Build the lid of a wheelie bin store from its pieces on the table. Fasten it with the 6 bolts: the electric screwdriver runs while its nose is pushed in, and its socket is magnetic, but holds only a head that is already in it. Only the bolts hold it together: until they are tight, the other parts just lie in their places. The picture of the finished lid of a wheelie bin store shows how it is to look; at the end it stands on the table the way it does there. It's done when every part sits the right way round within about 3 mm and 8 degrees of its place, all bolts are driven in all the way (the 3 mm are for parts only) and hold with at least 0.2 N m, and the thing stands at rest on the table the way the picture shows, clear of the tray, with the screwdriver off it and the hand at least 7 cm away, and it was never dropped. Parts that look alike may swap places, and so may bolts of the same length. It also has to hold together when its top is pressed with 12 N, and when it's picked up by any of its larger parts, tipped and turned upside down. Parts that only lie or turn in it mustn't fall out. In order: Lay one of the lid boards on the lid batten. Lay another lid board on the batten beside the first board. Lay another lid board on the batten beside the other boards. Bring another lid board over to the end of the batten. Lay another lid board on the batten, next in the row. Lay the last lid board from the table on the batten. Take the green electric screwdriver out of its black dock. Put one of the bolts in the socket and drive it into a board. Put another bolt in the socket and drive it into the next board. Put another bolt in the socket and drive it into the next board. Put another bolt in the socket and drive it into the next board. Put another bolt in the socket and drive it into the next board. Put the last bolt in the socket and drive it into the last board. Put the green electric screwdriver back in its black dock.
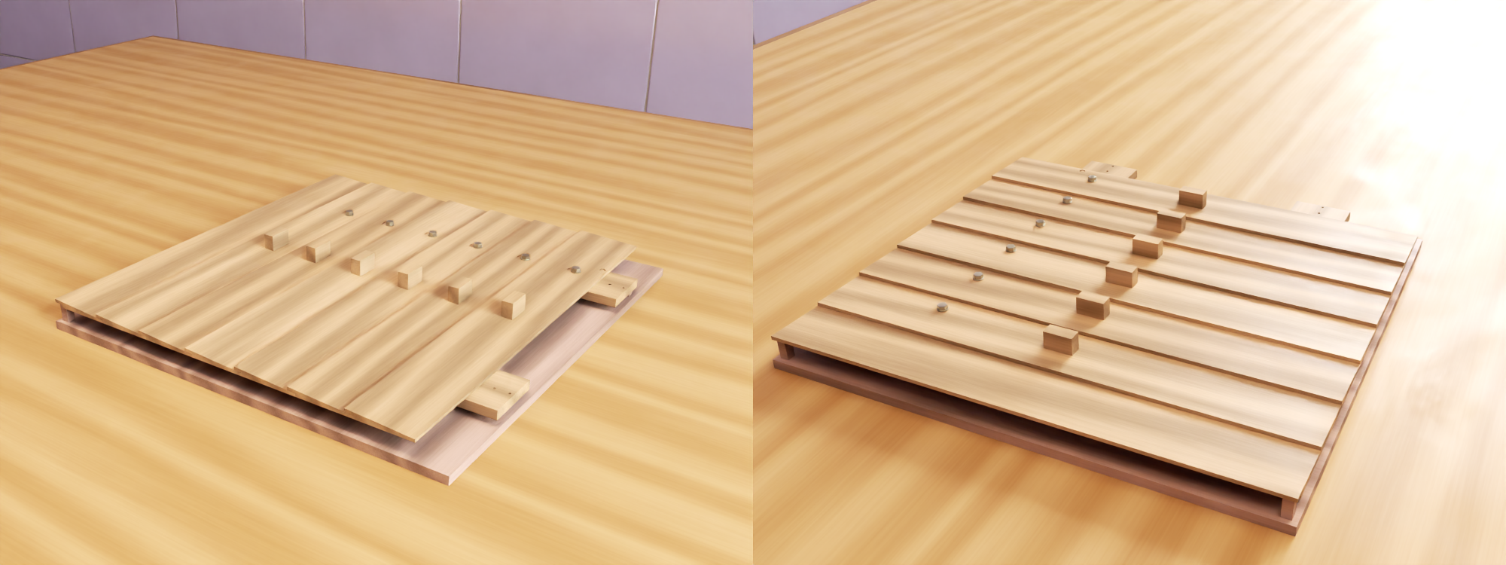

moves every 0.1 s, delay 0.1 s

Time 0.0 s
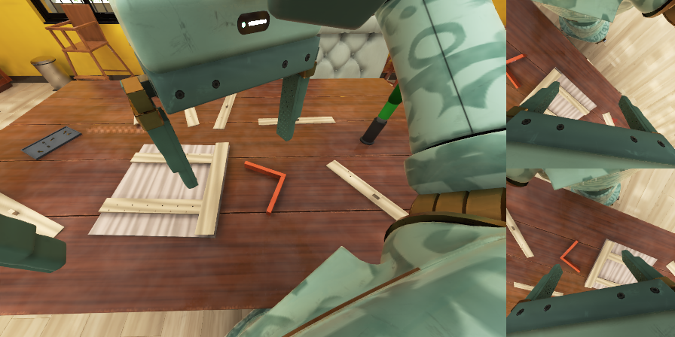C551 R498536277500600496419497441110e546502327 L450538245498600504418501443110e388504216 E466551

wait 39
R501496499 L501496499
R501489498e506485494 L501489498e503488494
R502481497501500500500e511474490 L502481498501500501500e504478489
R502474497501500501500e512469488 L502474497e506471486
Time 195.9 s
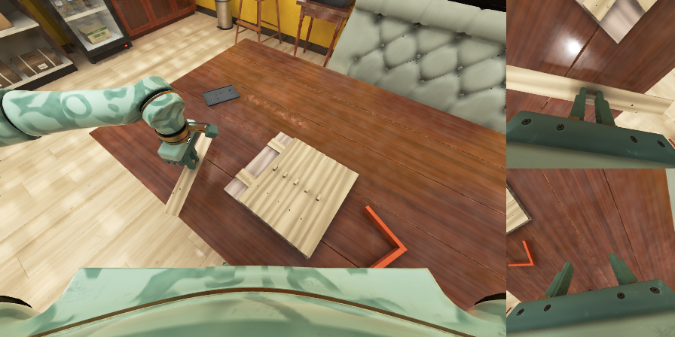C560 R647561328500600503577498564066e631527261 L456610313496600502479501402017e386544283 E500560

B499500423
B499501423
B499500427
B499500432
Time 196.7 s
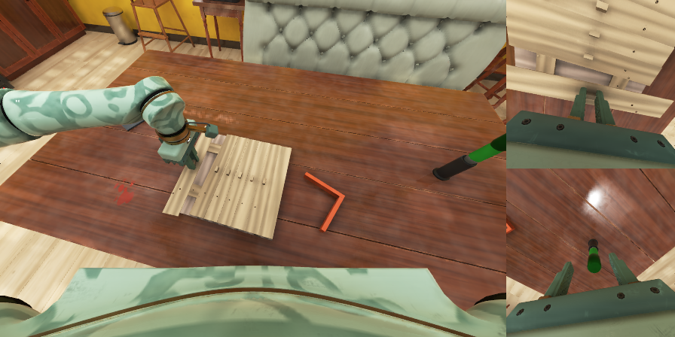C560 R647561328500600503577498564066e632527260 L456610313496600502479501402017e387544285 E500560

B500500483
hold
L499500500
hold
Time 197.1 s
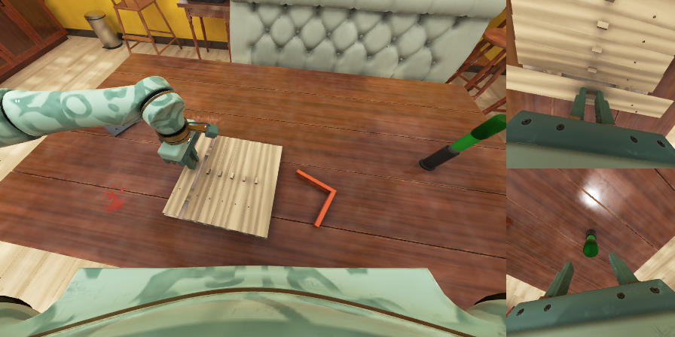C560 R647561328500600503577498564066e633527257 L456610313496600502479501402017e388544286 E500560

hold
hold
hold
hold
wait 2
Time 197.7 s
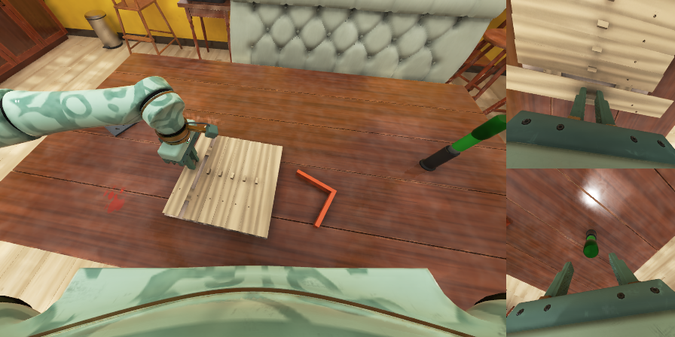C560 R647561328500600503577498564066e633527258 L456610313496600502479501402017e388544286 E500560

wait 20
L500501500
L499506501500500501500
L498512502500500502500
L498518503500500502500
L499521503500500502500
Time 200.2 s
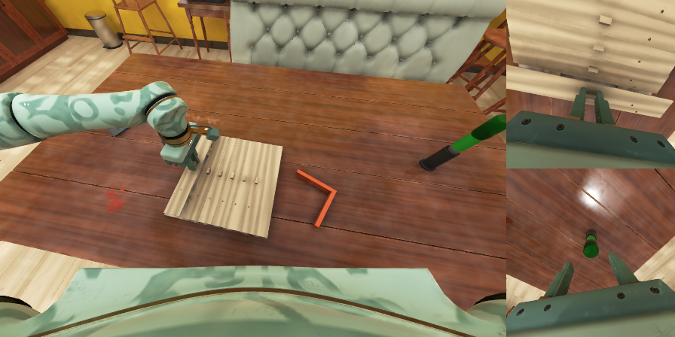C560 R647561328500600503577498564066e633527258 L455614314494600501479500402017e389545287 E500560

L499517501
L499511500
L500506500501500500500
L501504500
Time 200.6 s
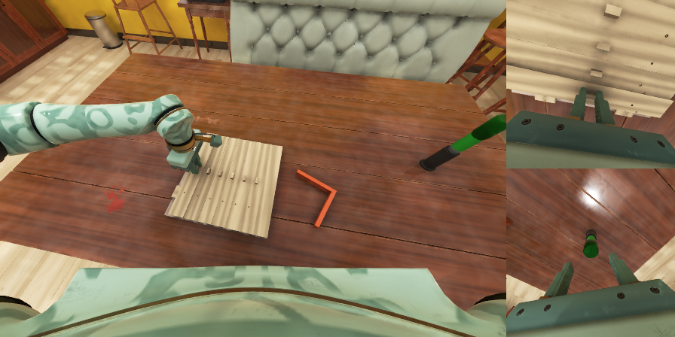C560 R647561328500600503577498564066e633527258 L455621315493600501479500402017e391549287 E500560

L502502500
L502501500
L501501500500500499500
L501501499
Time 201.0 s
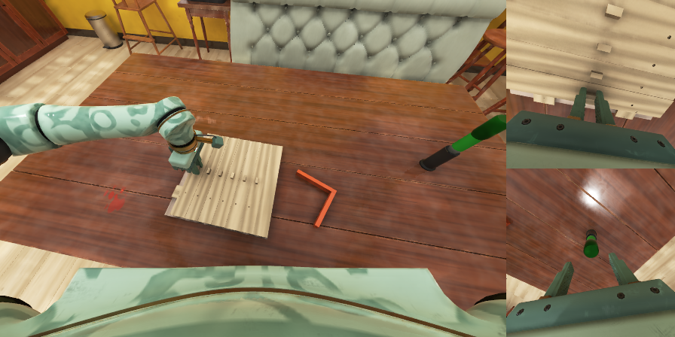C560 R647561328500600503577498564066e633527258 L455621315493600502480500402017e391549288 E500560

L501501498500500499500
L500501497500500499500
L500501498500500498500
L500501500
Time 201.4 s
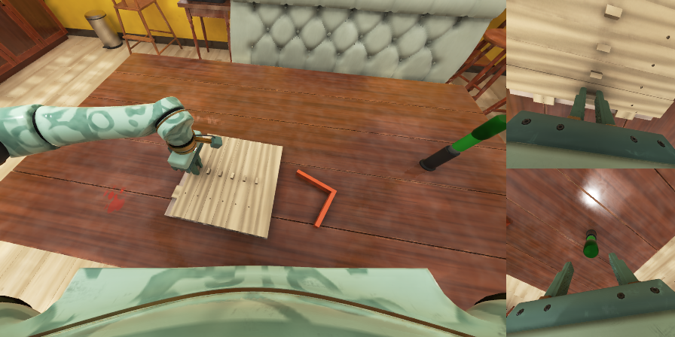C560 R647561328500600503577498564066e632527258 L455621314494600502480500402017e390550287 E500560

L500502500499500498500
hold
hold
L499501500500500500500
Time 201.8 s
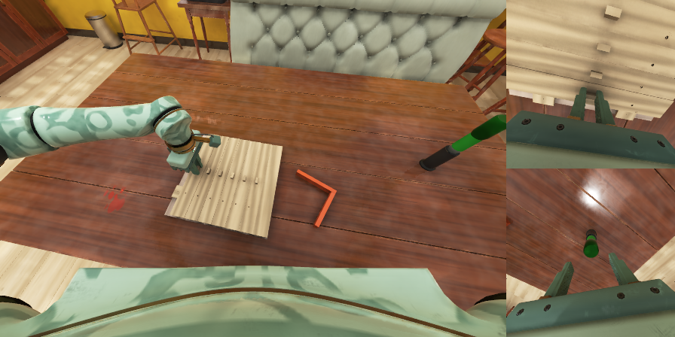C560 R647561328500600503577498564066e632527258 L455622315497600501479500402017e390550286 E500560

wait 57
R500503500
R500509500
R500518500
R500526500
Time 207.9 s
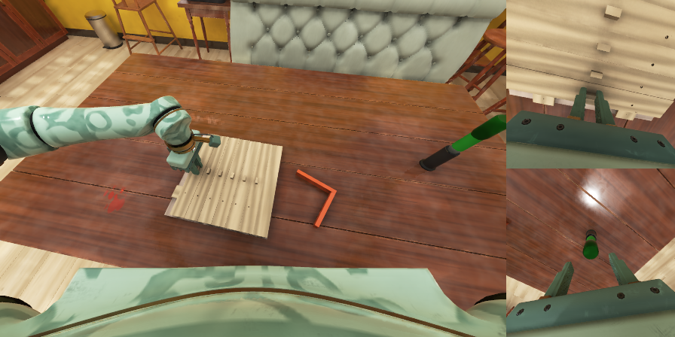C560 R647564328500600503577498564066e633528257 L455622315497600501479500402017e390550286 E500560

R500533500
R500537499
R500537499
R500534500
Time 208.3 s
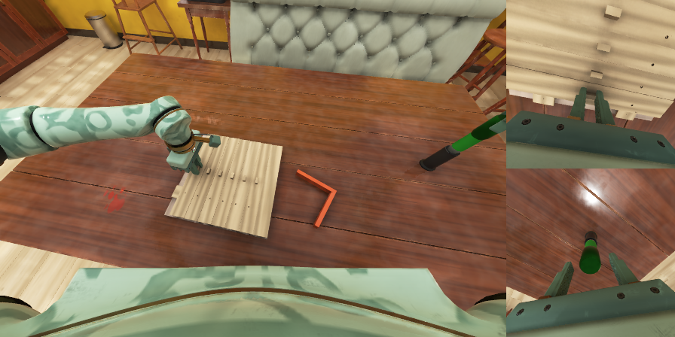C560 R647579328500600503577498564066e634533255 L455621315497600501479500402017e389550286 E500560

R500528500
R500521500
R500514500
R500508500
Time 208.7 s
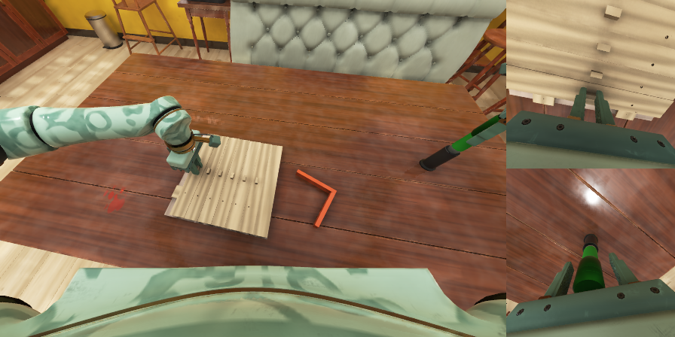C560 R647590328500600503577498564066e634537254 L455622315497600501479500402017e389550286 E500560

R500503500
hold
hold
R500500499500500500460
R500500499500500500460
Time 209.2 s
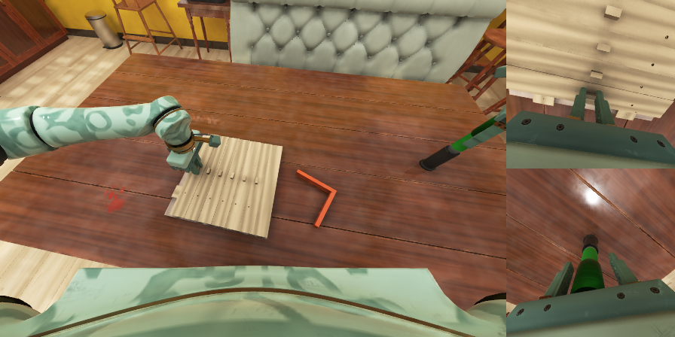C560 R648592328500600503577498564066e634538254 L455622315497600501479500402017e389550286 E500560

R500499500500500500466
R500499500
hold
hold
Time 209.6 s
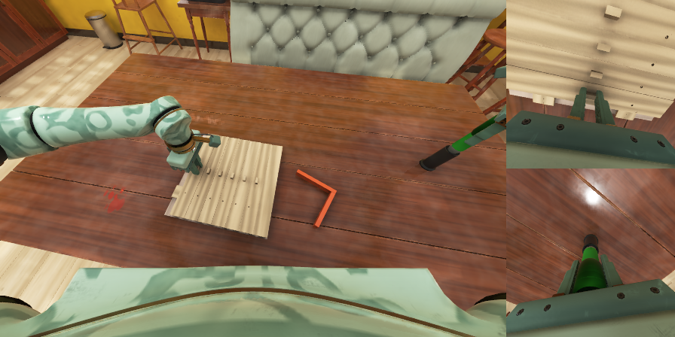C560 R647592328499600503577499564038e634538254 L455622315497600501479500402017e389550286 E500560

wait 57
R500496500 L500500499
R500491499
R500482498 L499499499
R499471498
R499463499 L499499500500500500517
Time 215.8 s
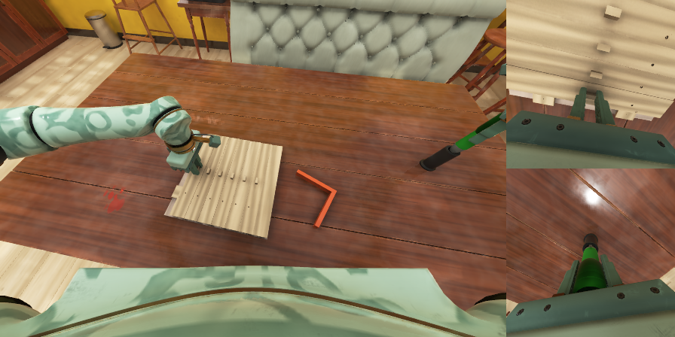C560 R648588327500600503577498564038e634537254 L455621314496600501479500402017e389550286 E500560

R500457500
R498456501 L500498499
R494457501 L500495499
R486463500500502500500 L499489501500500500540
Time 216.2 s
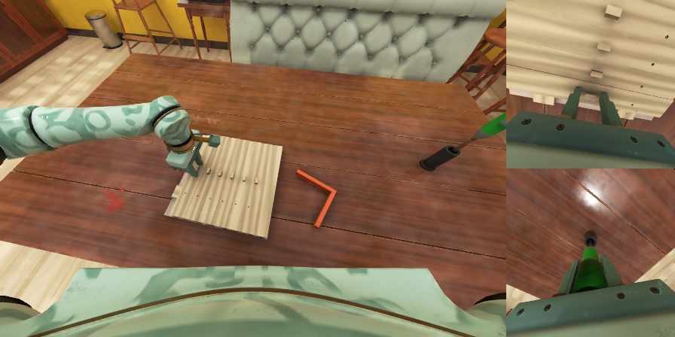C560 R648572327500600503577498564038e634532255 L455621314496600501479500402034e389550286 E500560

R477470501500503500500 L496482503501500500540
R465479502500504500500e499488500 L491478509501501500540
R455487502500506500500 L484479517500502500536
R448492502500507500500 L477483525
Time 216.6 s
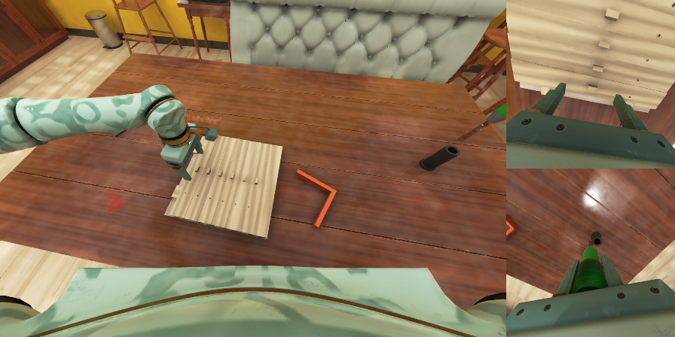C560 R638560328500600503579498561038e633528257 L453615317496600502479501402103e388546286 E500560

R446496503500507500500 L472489530500501501500
R446496505500506501500 L469492534500502501500
R448496504499507501500 L468494536500503500500
R448495503500507501500 L468495536
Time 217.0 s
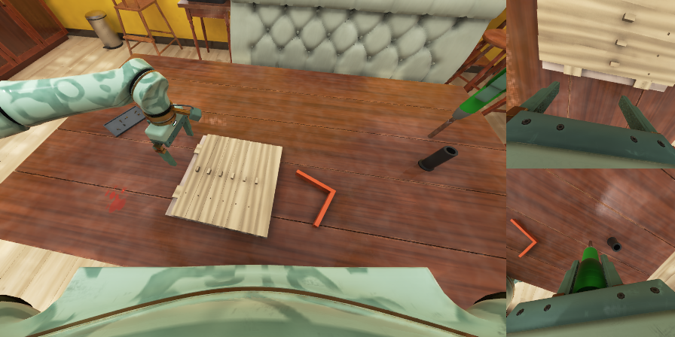C560 R617558330501600504585497553038e632528259 L442610329496600501476500403110e386542285 E500560

R446495503500507500500 L467496537501502500500
R445495502500507500500e488494521 L469496534501502500500
R445494501500507501500 L473496530501502500500e506501507
R446493501500507501500e484494524 L479497523501502501500
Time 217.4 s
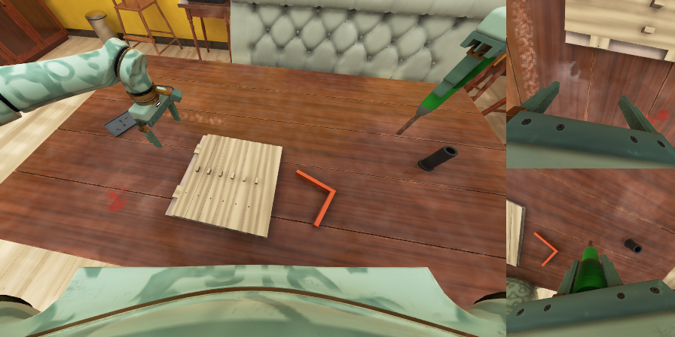C560 R595557331502600503590497543038e627527268 L428609345497600501473500404110e388540286 E500560

R448495502500506500500 L486498516
R448493503500506500500 L493496509
R448495503500507501500e476494528 L497499502
R446495503500507501500
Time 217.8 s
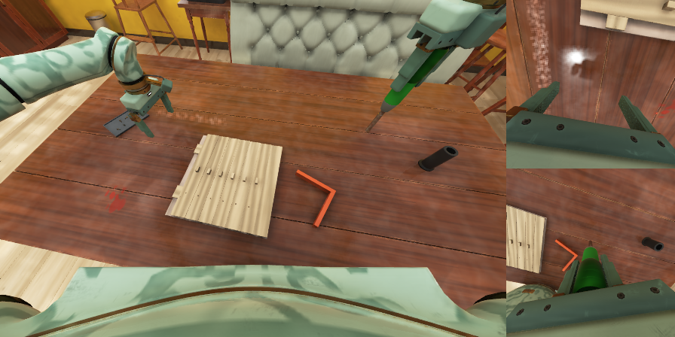C560 R573555332502600503594497534038e619525279 L421607352496600501471500404110e390540288 E500560

R445494502500507500500
R446492502501507500500
R447494502501507500500
R448495504500507501500e462494523
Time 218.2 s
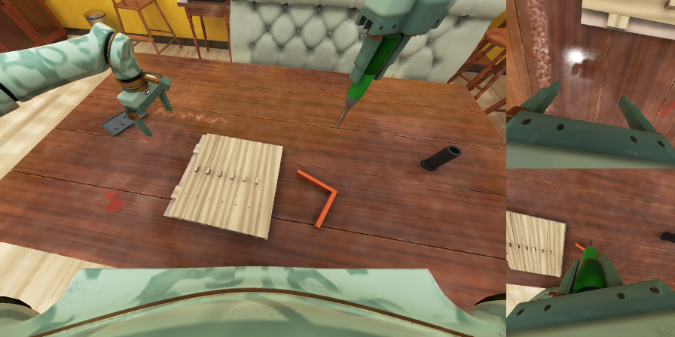C560 R551551332503600502597496524038e606521290 L421605351496600502471500404110e390539288 E500560

R448495505500507501500
R448494504501507501500
R448494503501507500500
R450495503500506500500
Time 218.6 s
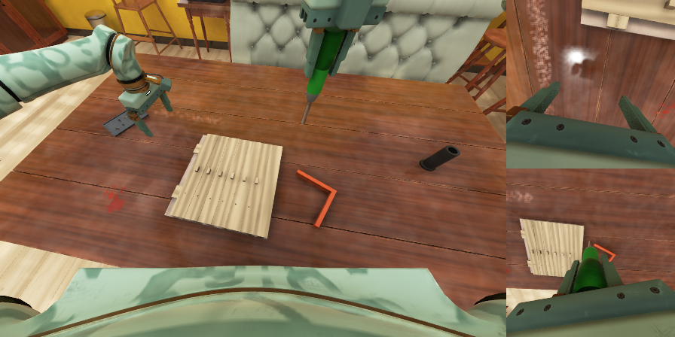C560 R529550334503600502599497514038e589519299 L421606352496600502471500404110e390539288 E500560

R454495502500506500500
R464496501501505501500
R476496501501503501500
R487497501
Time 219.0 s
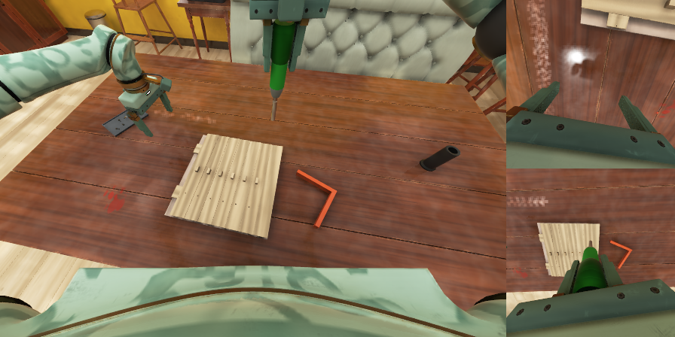C560 R510548335504600502600496505038e572517303 L421606352496600502471500404110e390539288 E500560

hold
hold
hold
hold
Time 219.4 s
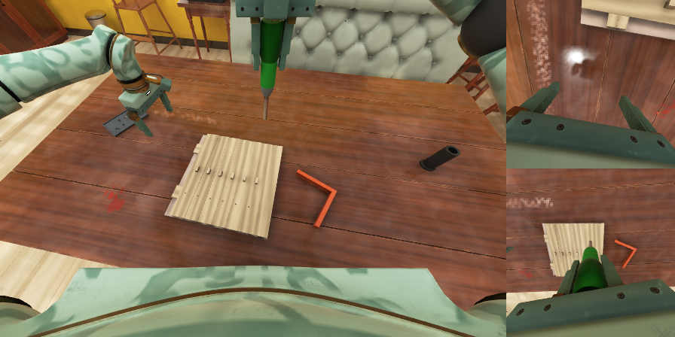C560 R507548336503600502600497504038e569516304 L421606352496600502471500404110e390539288 E500560

hold
B500502499
B499507496
B498514493
B497521490
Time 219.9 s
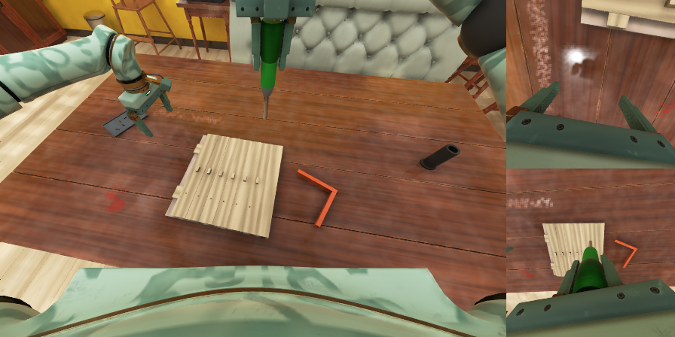C560 R507548336503600502600497504038e569516304 L421606352496600502471500404110e390539288 E500560

B497527487
B496532484
B495538481
B495544479
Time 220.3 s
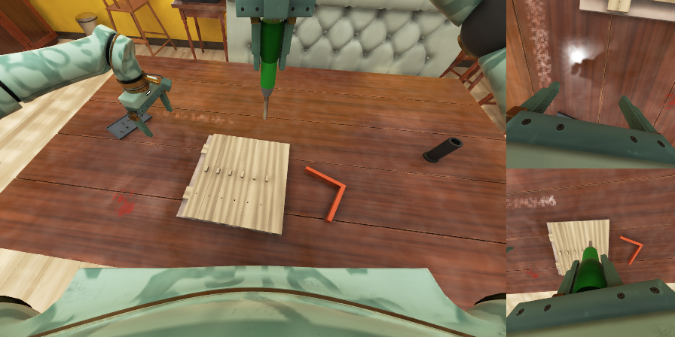C560 R507548336503600502600497504038e570516304 L421606352496600502471500404110e391539287 E500560

B495548477
B494551475
B494554473
B494555473
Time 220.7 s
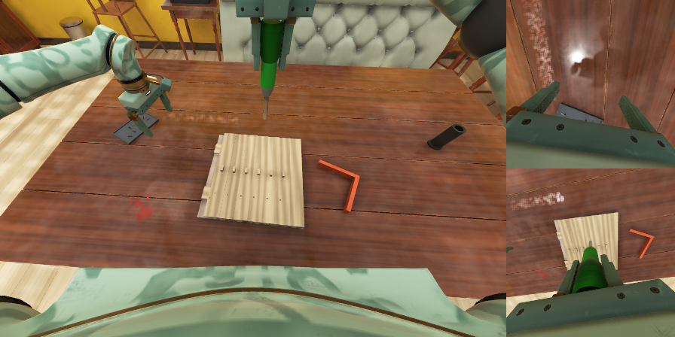C560 R507548336503600502600497504038e571516305 L421606352496600502471500404110e392539287 E500560

B493557472
B493559471
B494559472
B494557472
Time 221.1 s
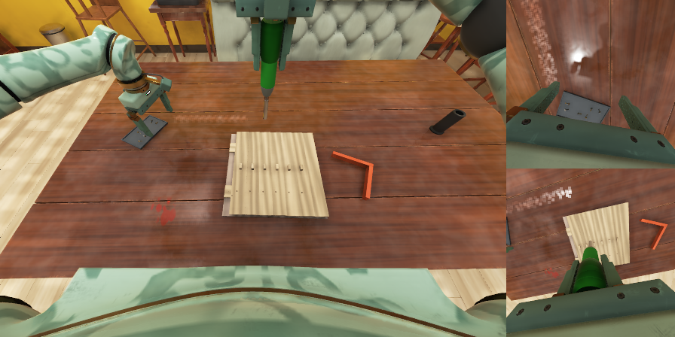C560 R507548336503600502600497504038e571517305 L421606352496600502471500404110e392539287 E500560

R500499500 B494555473
B494552475
B494548476
B495544478
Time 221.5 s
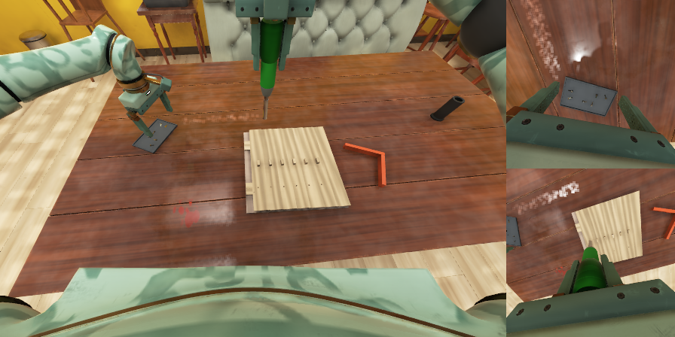C560 R507548336503600502600497504038e571516305 L421606352496600502471500404110e392539287 E500560

B496540481
B496535483
B496529486
B497522489
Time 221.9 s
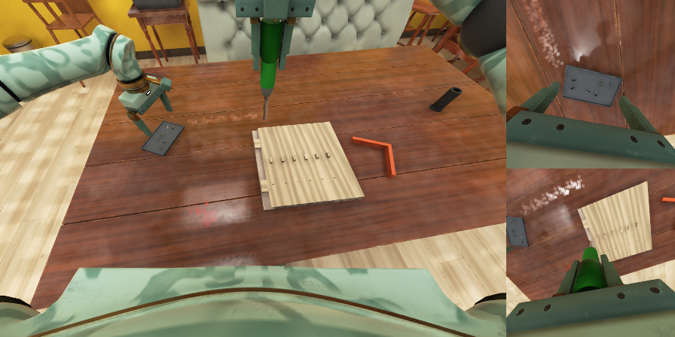C560 R507548336503600502600497504038e570516304 L421607352496600502471500404110e391539287 E500560

B498516492
B499509495
hold
hold
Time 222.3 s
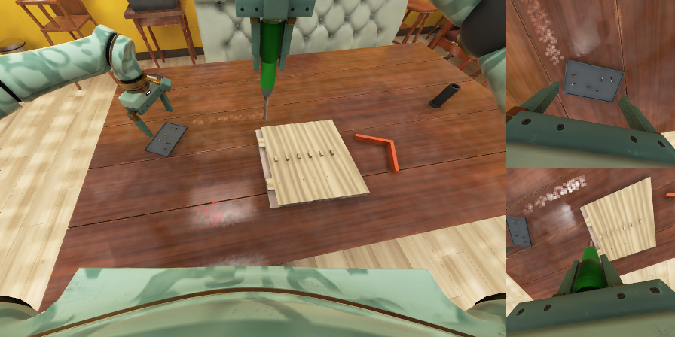C560 R507548336503600502600497504038e569516304 L421606352496600502471500404110e390539288 E500560

hold
hold
hold
hold
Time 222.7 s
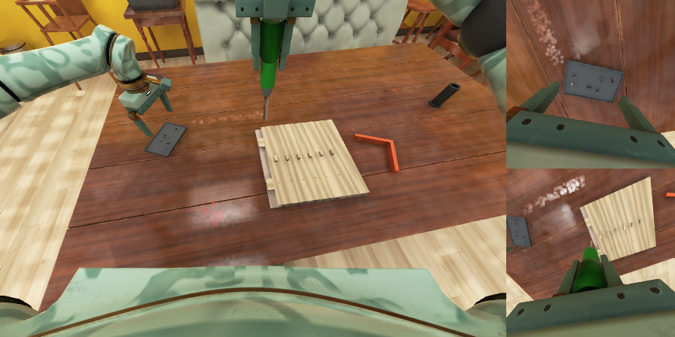C560 R507548336503600502600497504038e569516304 L421606352496600502471500404110e390539288 E500560

hold
hold
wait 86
L499501498500499500460
L497505495500496500460
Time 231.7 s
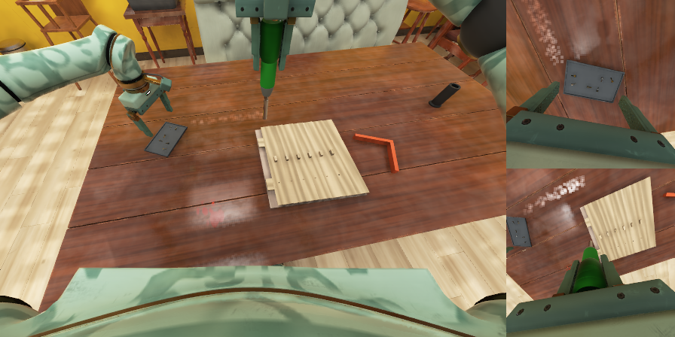C560 R507548336503600502600497504038e569516304 L421606352496600502471500404110e390539288 E500560

L495512492500494500460
L493519488500492500460
L492523487500492500460
L492523488500494500478
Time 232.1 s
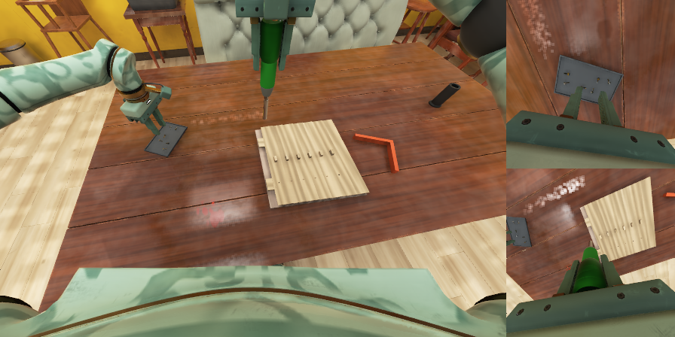C560 R507548336503600502600497504038e569516304 L419613348496600501481500402019e388542286 E500560

L494519492
L497512495
L499506497
L499502499
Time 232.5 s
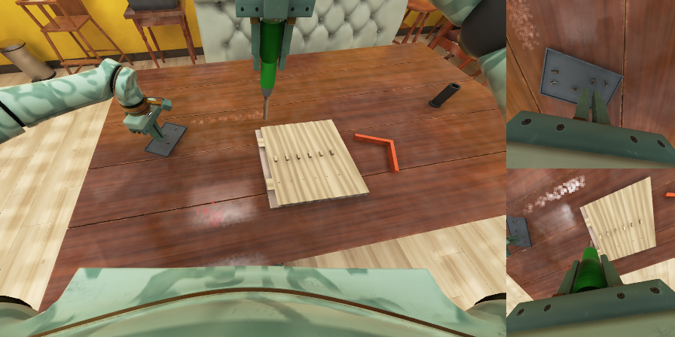C560 R507548336503600502600497504038e569516304 L417620345496600501484500401007e385546283 E500560

hold
hold
L501499499
hold
hold
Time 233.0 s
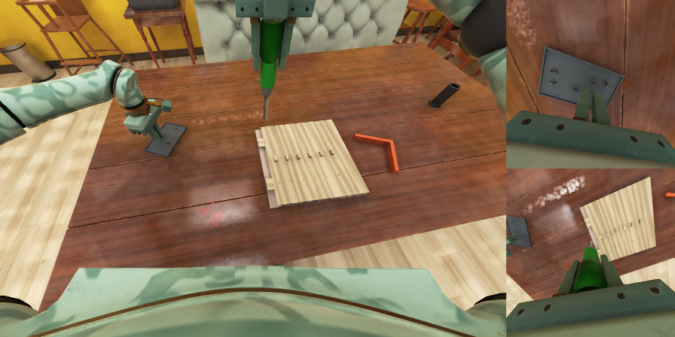C560 R507548336503600502600497504038e569516304 L416621345496600501484500401007e385546283 E500560

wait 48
L501501499
L502504499500502500500
L503507499500504499500
L504510499500504499500
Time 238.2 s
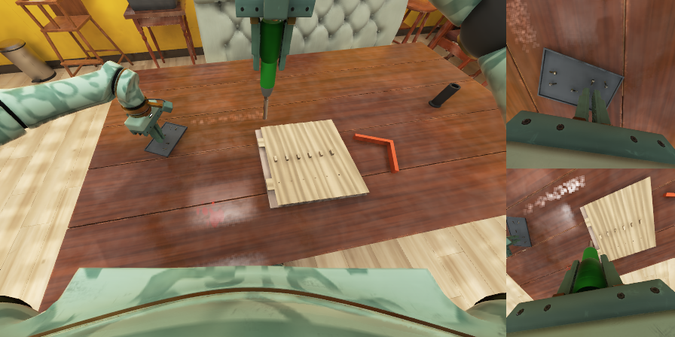C560 R507548336503600502600497504038e569516304 L417622345496600501483500401007e386546283 E500560

L503511499
L501508499501501500500
L500504499
L500501499
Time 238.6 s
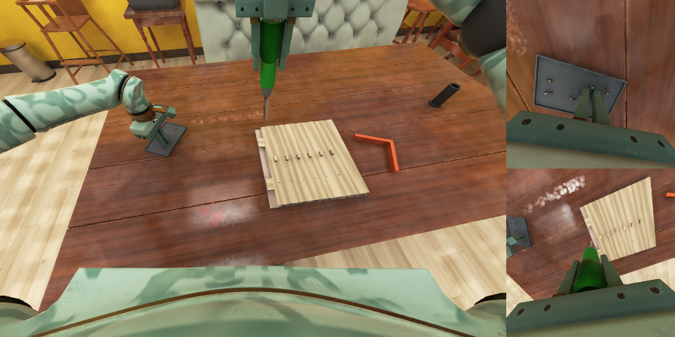C560 R507548336503600502600497504038e569516304 L418626345496600501479500402007e386549283 E500560

hold
L500501499500500500493
hold
hold
